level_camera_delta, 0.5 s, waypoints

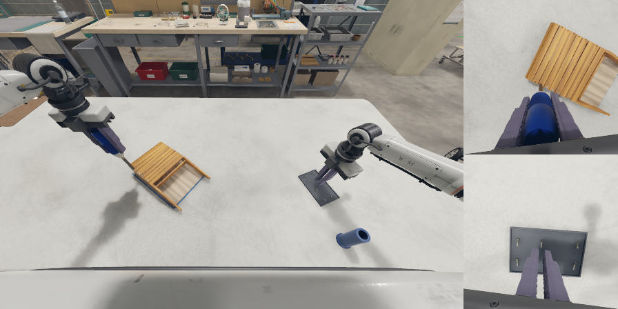R 367 574 312, -5 100 -2, 30 0 -95, 9. L -407 410 346, 1 100 0, 100 -1 -1, 37. Base. Head 0 52. Camera 610, 0 79 62, 100 0 0

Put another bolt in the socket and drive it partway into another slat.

R500499500500499500501 L503500500500500501463 B500500500 E500501
